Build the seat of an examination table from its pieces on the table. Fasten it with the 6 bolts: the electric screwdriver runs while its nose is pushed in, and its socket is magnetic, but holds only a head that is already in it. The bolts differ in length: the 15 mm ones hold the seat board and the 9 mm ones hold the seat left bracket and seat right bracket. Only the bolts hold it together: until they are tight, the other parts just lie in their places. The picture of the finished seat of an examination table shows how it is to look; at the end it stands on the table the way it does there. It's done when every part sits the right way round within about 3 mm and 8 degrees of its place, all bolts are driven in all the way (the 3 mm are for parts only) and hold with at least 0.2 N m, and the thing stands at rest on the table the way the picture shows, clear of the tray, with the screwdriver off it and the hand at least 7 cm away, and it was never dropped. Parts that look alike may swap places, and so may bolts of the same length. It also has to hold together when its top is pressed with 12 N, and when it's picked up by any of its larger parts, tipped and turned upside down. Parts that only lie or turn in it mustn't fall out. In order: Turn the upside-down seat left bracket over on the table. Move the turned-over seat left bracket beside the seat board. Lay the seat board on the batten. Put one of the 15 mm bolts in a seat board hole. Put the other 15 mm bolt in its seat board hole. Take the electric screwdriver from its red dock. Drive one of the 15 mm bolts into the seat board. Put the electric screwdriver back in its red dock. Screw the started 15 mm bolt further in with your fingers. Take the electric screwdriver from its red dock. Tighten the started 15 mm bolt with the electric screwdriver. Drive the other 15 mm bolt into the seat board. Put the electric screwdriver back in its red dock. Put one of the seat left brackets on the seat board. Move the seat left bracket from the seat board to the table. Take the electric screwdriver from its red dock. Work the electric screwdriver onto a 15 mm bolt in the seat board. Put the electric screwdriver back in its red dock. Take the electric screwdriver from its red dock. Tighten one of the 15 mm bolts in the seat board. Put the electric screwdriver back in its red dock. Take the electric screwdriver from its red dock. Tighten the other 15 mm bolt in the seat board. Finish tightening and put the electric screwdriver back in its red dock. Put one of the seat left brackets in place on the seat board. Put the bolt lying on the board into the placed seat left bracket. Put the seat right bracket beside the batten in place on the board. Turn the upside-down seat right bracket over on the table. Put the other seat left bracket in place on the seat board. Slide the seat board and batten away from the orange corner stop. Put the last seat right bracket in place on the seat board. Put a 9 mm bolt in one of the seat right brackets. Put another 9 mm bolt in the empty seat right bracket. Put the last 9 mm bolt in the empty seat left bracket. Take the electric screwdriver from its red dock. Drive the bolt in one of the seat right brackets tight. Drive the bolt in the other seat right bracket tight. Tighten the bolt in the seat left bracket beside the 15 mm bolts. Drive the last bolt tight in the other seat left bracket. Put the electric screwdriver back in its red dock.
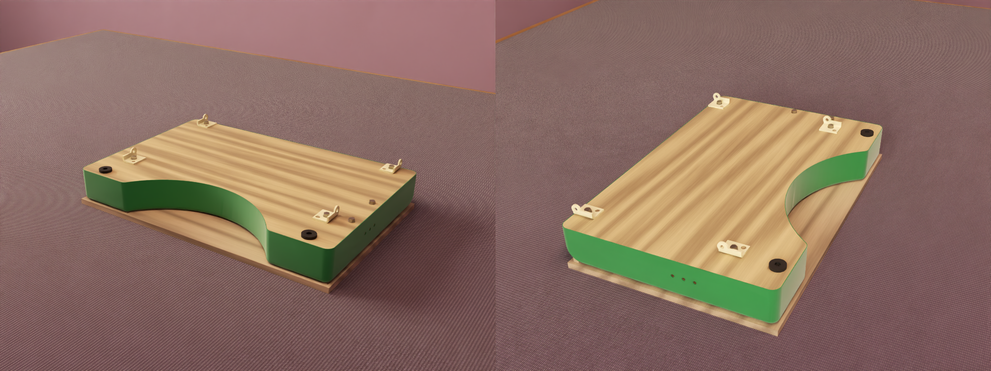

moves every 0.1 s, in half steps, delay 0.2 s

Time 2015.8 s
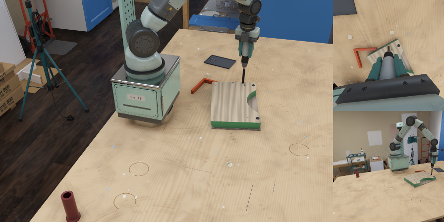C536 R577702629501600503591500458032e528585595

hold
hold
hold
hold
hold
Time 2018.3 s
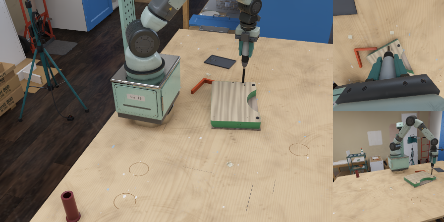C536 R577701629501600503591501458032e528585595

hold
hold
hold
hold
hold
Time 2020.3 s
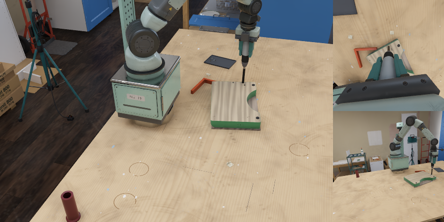C536 R577701629501600503591501458032e528585595

hold
hold
hold
hold
hold
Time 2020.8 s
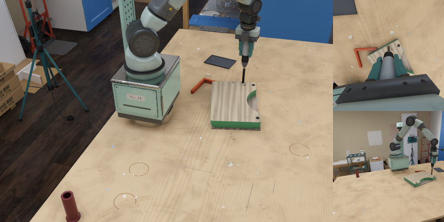C536 R577701629501600503591501458032e528585595

hold
hold
hold
hold
hold
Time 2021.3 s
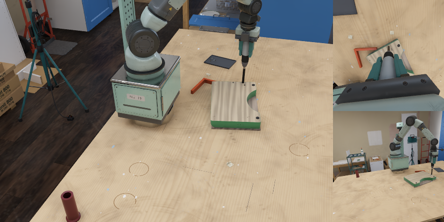C536 R577701629501600503591501458032e528585595

hold
hold
hold
hold
hold
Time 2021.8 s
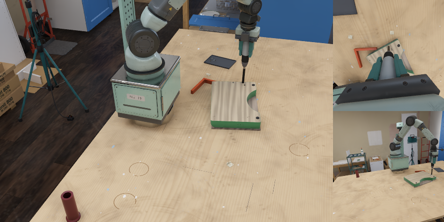C536 R577701629501600503591501458032e528585595

hold
hold
hold
R500502500
R500500500
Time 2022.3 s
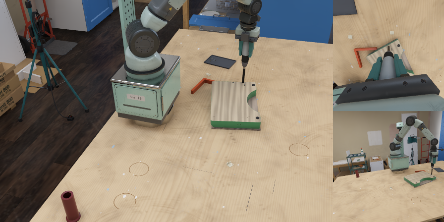C536 R577701629501600503591501458032e528585595

R500498500
R500496500
R500496500
R500492500
R500488500
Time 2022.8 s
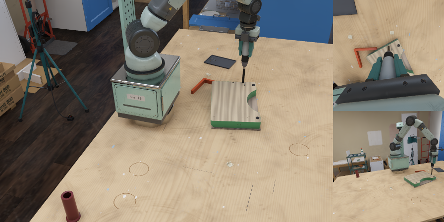C536 R577701629501600503591500458032e528585595

R500484500
R500486500
R502486499
R502486499
hold
